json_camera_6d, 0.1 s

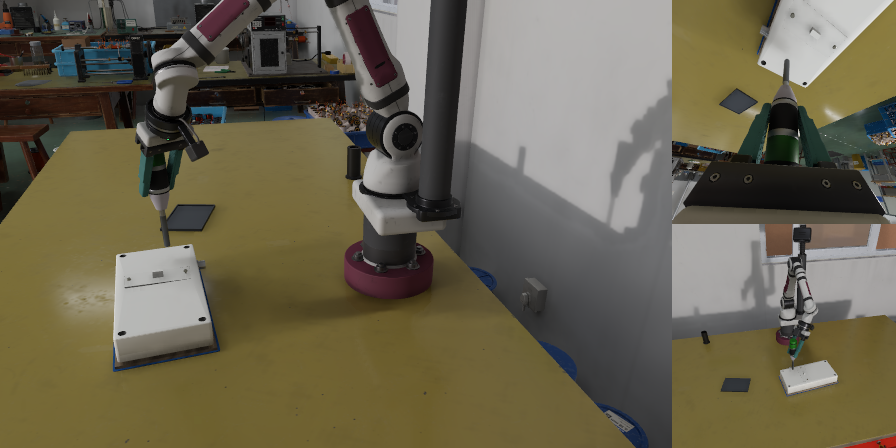R -314 -67 997, -33 65 69, -73 29 -62, 37. Camera 1303, 0 -91 -41
{"arm": {"position": [-0.314, -0.067, 0.997], "rotation": [0.598, 0.706, -0.378, -0.731, 0.289, -0.618], "gripper": 0.037}}

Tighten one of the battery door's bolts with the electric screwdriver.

{"arm": {"position": [-0.343, -0.047, 0.955], "rotation": [0.658, 0.681, -0.321, -0.656, 0.310, -0.688], "gripper": 0.000}}
